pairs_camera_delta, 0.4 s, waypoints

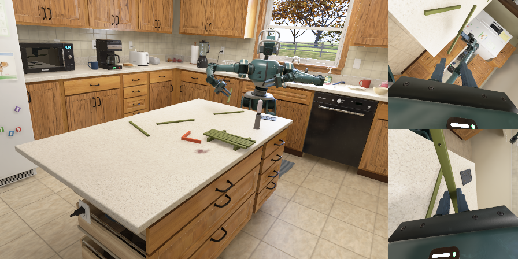R 298 -301 2269, 78 62 12, 58 -63 -51, 17. L 625 -393 2269, -95 25 19, -31 -68 -67, 36. Base. Camera 630, 6 -94 -34

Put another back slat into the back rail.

R: position x=+96 y=-13 z=-28 rotation rx=+11.9 ry=+13.4 rz=-18.0 grip=-17 | L: position x=-80 y=-13 z=+15 rotation rx=+10.8 ry=-6.1 rz=+16.8 | base forward=+0 left=+0 turn_left=+0.0
